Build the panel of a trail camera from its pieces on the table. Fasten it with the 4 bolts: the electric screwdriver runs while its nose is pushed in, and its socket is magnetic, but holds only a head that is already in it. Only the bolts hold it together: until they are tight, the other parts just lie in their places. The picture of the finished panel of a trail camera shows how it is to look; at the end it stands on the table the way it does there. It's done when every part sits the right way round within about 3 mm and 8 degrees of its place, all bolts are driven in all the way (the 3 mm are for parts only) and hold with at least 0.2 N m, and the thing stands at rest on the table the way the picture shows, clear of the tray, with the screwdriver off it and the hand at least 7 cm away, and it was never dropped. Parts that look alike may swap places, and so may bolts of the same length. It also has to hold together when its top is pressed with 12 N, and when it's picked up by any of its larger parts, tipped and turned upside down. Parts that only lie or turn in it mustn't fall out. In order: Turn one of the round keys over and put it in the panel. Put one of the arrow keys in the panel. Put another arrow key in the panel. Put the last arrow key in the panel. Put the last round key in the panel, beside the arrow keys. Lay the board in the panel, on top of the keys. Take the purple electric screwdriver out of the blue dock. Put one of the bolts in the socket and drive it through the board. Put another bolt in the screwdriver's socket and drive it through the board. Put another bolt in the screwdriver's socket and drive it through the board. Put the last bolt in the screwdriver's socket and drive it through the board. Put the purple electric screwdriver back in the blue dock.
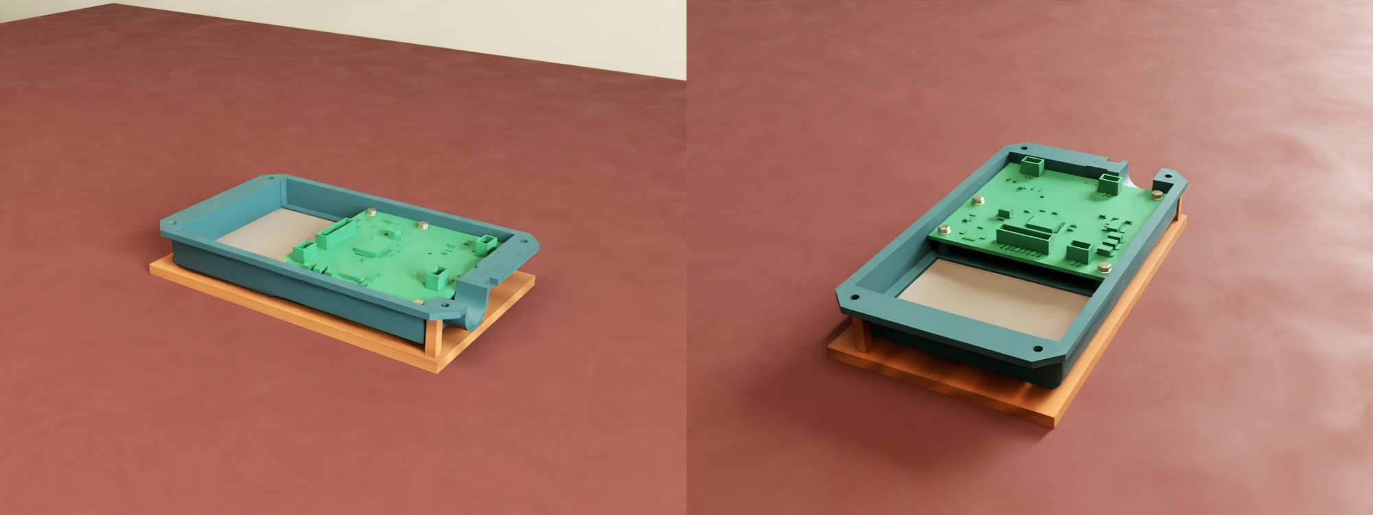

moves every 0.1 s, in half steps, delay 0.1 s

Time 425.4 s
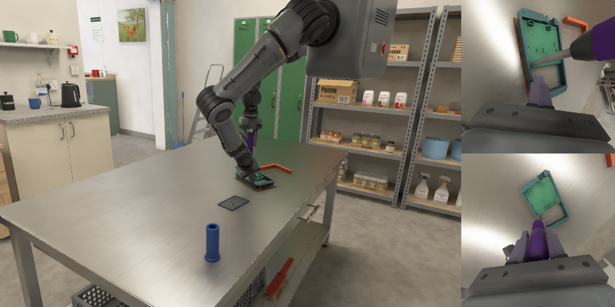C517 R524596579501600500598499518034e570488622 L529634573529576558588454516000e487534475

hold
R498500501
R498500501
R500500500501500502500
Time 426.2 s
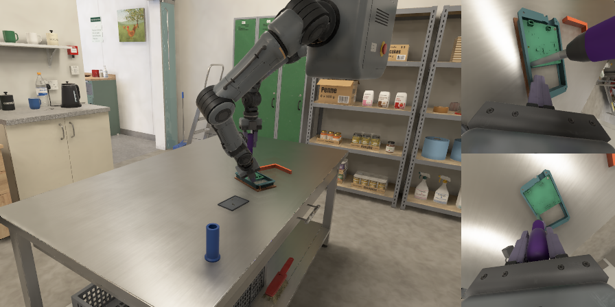C517 R524597579501600500598499518034e570489622 L529634573529576558588454516000e487534475

hold
hold
R500504500
hold
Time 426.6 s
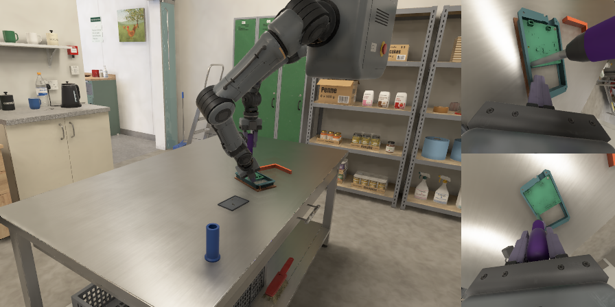C517 R524597579501600500598499518034e570489622 L529634573529576558588454516000e487534475

hold
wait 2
R498506501
hold
hold
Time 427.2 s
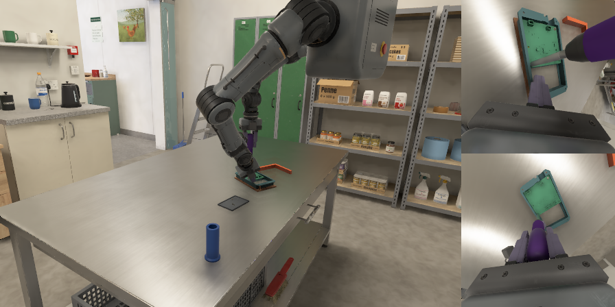C517 R524597579501600500598499518034e570489622 L529634573529576558588454516000e487534475

R501504502
R501506502
hold
hold
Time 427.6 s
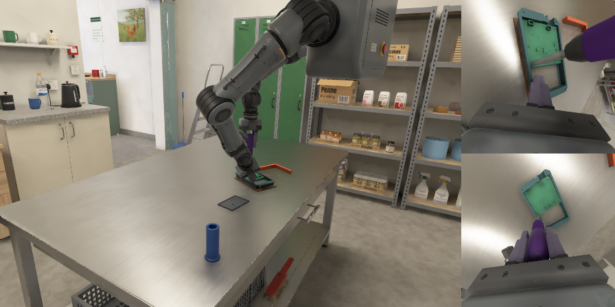C517 R524597579501600500598499518034e570490622 L529634573529576558588454516000e487534475

hold
R500506500
R500508500
hold
